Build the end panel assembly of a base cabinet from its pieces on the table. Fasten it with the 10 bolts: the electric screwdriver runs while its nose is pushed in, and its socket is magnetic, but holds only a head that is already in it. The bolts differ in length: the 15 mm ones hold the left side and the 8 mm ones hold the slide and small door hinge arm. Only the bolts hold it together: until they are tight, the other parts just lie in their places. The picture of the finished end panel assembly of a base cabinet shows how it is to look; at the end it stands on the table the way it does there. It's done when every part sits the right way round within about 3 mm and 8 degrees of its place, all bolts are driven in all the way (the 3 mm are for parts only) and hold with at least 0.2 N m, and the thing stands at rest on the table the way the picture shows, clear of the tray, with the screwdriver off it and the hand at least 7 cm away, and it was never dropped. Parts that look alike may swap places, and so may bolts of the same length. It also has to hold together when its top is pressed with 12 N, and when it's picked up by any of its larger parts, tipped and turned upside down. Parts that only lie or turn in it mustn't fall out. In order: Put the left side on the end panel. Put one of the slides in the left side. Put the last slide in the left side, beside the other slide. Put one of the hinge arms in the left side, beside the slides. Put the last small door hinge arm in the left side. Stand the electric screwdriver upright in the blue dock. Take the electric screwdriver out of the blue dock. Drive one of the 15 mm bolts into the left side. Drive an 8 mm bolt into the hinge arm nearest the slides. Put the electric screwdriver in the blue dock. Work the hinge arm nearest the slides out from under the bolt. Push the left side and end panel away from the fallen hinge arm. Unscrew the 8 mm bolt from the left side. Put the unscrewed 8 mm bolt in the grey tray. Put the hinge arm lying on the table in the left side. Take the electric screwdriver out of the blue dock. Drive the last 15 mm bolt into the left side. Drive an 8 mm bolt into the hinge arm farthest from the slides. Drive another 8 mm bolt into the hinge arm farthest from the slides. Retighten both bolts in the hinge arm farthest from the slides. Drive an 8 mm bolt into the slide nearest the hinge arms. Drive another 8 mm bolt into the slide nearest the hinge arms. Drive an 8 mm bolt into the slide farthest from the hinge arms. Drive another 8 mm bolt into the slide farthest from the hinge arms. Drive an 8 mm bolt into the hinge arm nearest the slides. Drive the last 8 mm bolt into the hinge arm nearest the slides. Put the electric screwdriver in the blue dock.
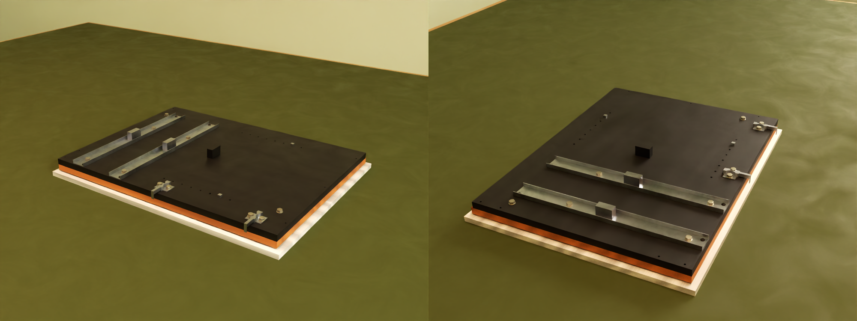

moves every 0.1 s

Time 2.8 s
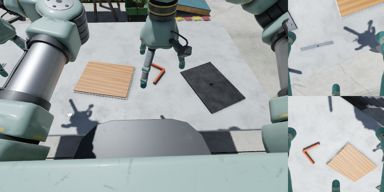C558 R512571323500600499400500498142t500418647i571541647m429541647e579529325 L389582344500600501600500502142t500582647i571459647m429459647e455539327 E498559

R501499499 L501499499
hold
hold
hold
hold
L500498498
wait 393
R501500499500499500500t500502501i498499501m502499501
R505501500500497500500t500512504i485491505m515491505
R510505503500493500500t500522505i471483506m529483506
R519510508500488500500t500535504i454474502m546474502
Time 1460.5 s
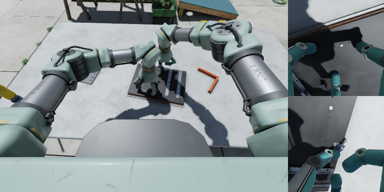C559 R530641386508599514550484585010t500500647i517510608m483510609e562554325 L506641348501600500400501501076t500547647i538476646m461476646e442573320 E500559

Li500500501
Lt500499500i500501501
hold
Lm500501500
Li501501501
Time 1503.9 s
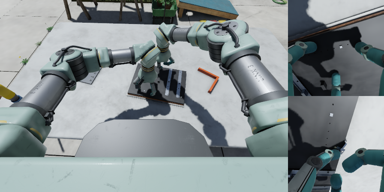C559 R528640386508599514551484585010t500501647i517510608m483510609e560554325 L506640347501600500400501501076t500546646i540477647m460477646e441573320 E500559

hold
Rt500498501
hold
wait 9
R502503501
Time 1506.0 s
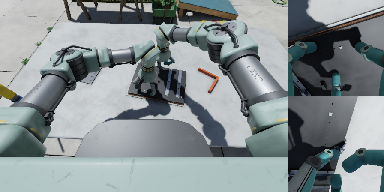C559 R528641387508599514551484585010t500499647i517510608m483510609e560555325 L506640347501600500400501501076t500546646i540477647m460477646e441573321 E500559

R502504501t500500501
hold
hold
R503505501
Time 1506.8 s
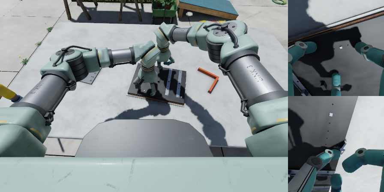C559 R528640387508599514551484585010t500500647i517510608m483510609e560555325 L506640347501600500400501501076t500546646i540477647m460477646e441573321 E500559

hold
hold
hold
hold
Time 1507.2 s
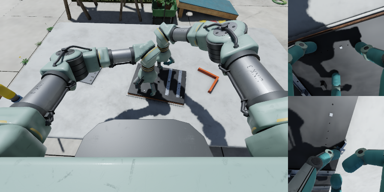C559 R528640387508599514551484585010t500501647i517510608m483510609e560555325 L506640347501600500400501501076t500546646i540477647m460477646e441573321 E500559

hold
Rt500498501
hold
hold
hold
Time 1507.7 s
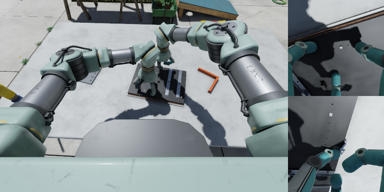C559 R528640387507599514551484585010t500500646i517510608m483510609e560555325 L506640347501600500400501501076t500546646i540477647m460477646e441573321 E500559

hold
hold
hold
hold
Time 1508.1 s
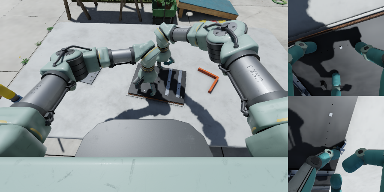C559 R528640387507599514551484585010t500500646i517510608m483510609e560555325 L506640347501600500400501501076t500546646i540477647m460477646e441573321 E500559

hold
hold
hold
hold
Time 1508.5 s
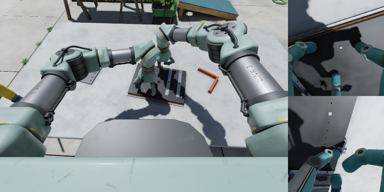C559 R528641387508599514551484585011t500502646i517510608m483510609e560555325 L506641347501600499400501501076t500546646i540477647m460477646e441573321 E500559

Rt500497502
Rt500495503
hold
Rt500494504
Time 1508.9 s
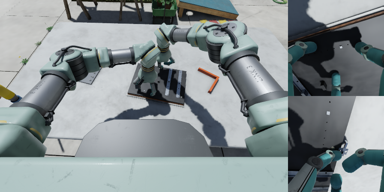C559 R528641387508599514551484585012t500503645i517510608m483510609e560555324 L506640347501600499400501501076t500546646i540477647m460477646e441573320 E500559

Rt500493504
Rt500492504
Rt500492504
Rt500492505
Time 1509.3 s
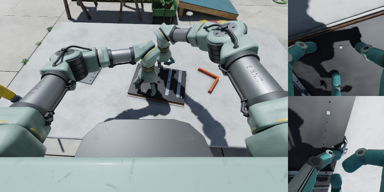C559 R528641387508599514551484585012t500502645i517510608m483510609e560555324 L506640347501600499400501501076t500546646i540477647m460477646e441573320 E500559

Rt500491505
hold
hold
Rt500491504
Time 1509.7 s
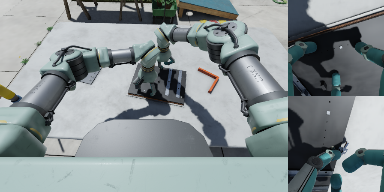C559 R528641387508599514551484585011t500502646i517510608m483510609e560555324 L506640347501600500400501501076t500546646i540477647m460477646e441573320 E500559

hold
hold
hold
hold
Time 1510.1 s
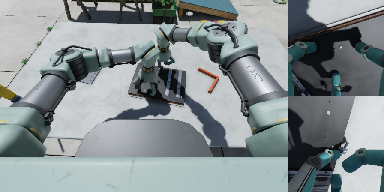C559 R528641387508599514551484585010t500501646i517510608m483510609e560555324 L506640347501600499400501501076t500546646i540477647m460477646e441573320 E500559

hold
Rt500491505
hold
hold
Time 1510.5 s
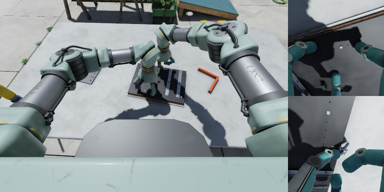C559 R528641387508599514551484585010t500500646i517510608m483510609e560555324 L506640347501600499400501501076t500546646i540477647m460477646e441573320 E500559

hold
Rt500493504
hold
hold
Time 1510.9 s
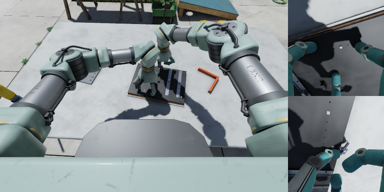C559 R528641387508599514551484585010t500500647i517510608m483510609e560555324 L506640347501600500400501501076t500546646i540477647m460477646e441573320 E500559

hold
hold
Rt500492504
hold
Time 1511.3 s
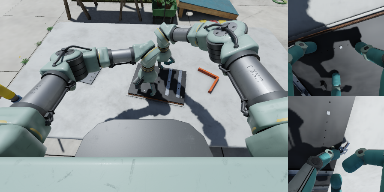C559 R528641387508599514551484585010t500501647i517510608m483510609e560555324 L506640347501600499400501501076t500546646i540477647m460477646e441573320 E500559

hold
hold
hold
hold
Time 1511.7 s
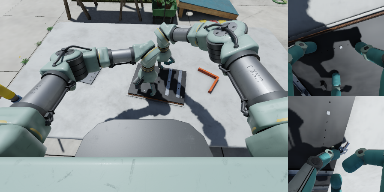C559 R528641387508599514551484585010t500501647i517510608m483510609e560555324 L506640347501600499400501501076t500546646i540477647m460477646e441573320 E500559

Rt500491504
hold
hold
hold
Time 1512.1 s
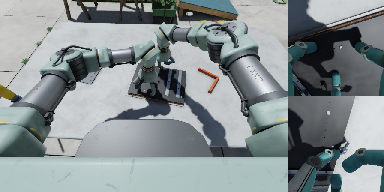C559 R528641387508599514551484585010t500500646i517510608m483510609e560555324 L506640347501600499400501501076t500546646i540477647m460477646e441573320 E500559

hold
hold
hold
R500504498
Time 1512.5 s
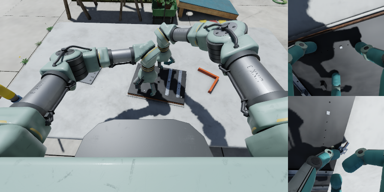C559 R528641387508599514551484585010t500500646i517510608m483510609e560555324 L506640347501600499400501501076t500546646i540477647m460477646e441573320 E500559

R501505499
hold
R501505499t500494503
R502505499t500497502
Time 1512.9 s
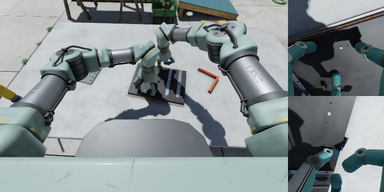C559 R528641387508599514551484585012t500497648i517510608m483510609e559555325 L506640347501600500400501501076t500546646i540477647m460477646e441573320 E500559

Rt500500501
R503506501t500501500
R503506500
hold
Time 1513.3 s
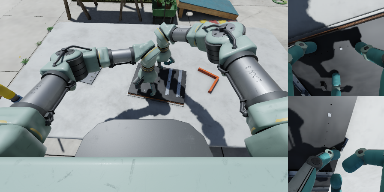C559 R528641388508599514551484585011t500501646i517510608m483510609e559555325 L506640347501600499400501501076t500546646i540477647m460477646e441573321 E500559

Rt500498501
hold
R503504500
hold
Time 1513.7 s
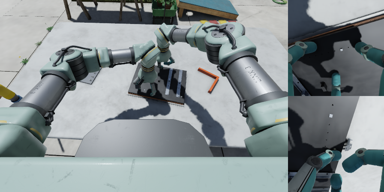C559 R528642388508599514551484585012t500503645i517510608m483510609e559556324 L506640347501600499400501501076t500546646i540477647m460477646e441573320 E500559

R503504500t500496503
Rt500496503
R503505500t500495504
hold
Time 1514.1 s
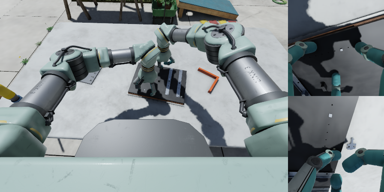C559 R528642388508599514551484585011t500502645i517510608m483510609e559556325 L506640347501600500400501501076t500546646i540477647m460477646e441573321 E500559

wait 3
Rt500494503
Rt500493504
hold
Rt500493504
Rt500492504
hold
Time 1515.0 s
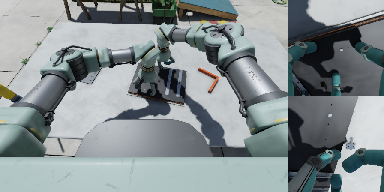C559 R528641388508599514550484585011t500502645i517510608m483510609e559556325 L506640347501600500400501501076t500546646i540477647m460477646e441573321 E500559

Rt500491505
hold
hold
Rt500491505
hold
hold
Rt500490506
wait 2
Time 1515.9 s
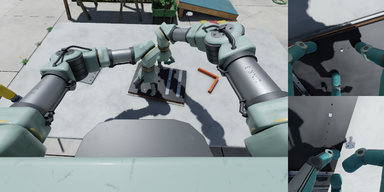C559 R529641388508599514551484585010t500500647i517510608m483510609e559556325 L506640347501600500400501501076t500546646i540477647m460477646e441573321 E500559

Rt500495503
Rt500496502
hold
hold
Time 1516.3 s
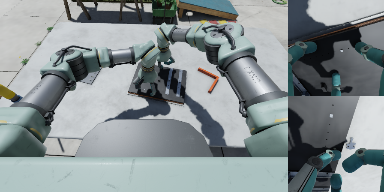C559 R528641388508599514551484585012t500502646i517510608m483510609e559556325 L506640347501600500400501501076t500546646i540477647m460477646e441573321 E500559

Rt500493503
hold
Rt500492504
hold
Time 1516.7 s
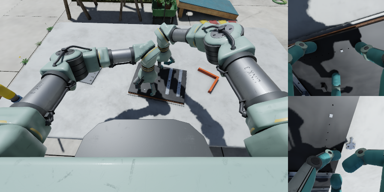C559 R528642388508599514550484585011t500502645i517510608m483510609e558556325 L506640347501600500400501501076t500546646i540477647m460477646e441573321 E500559

hold
Rt500492505
hold
Rt500491505
Rt500491505
hold
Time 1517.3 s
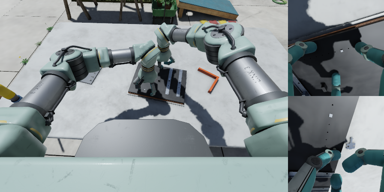C559 R529641388508599514550484585011t500502645i517510608m483510609e559556325 L506640347501600500400501501076t500546646i540477647m460477646e441573321 E500559

Rt500490506
hold
hold
Rt500489506
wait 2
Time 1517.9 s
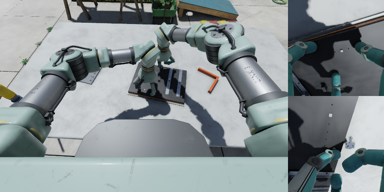C559 R529641389508599514551484585011t500501646i517510608m483510609e559556325 L506640347501600500400501501076t500546646i540477647m460477646e441573321 E500559

hold
Rt500490505
hold
hold
hold
hold
Rt500489505
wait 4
Rt500489505
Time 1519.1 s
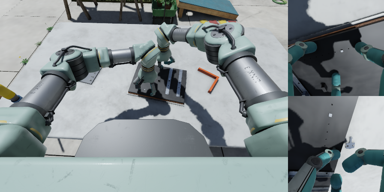C559 R529641389508599514550484585010t500501646i517510608m483510609e559556325 L506640347501600500400501501076t500546646i540477647m460477646e441573321 E500559

hold
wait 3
Rt500489506
hold
hold
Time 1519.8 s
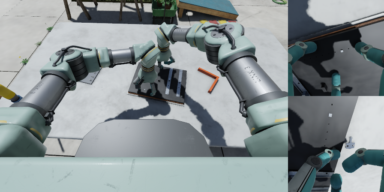C559 R529641389508599514550484585010t500500646i517510608m483510609e559556325 L506640347501600500400501501076t500546646i540477647m460477646e441573321 E500559

Rt500488506
hold
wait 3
R501506497 L500497500
R501505497 L500493500
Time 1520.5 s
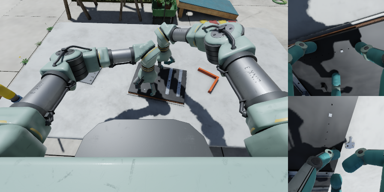C559 R529641389508599514551483585010t500500646i517510608m483510609e559556325 L506640347501600500400501501076t500546646i540477647m460477646e441573321 E500559

R501502497 L500486500
R501498496 L500480499
R501484498t500492506 L499474498500502500500
R502476497t500494505 L496469496500504500500
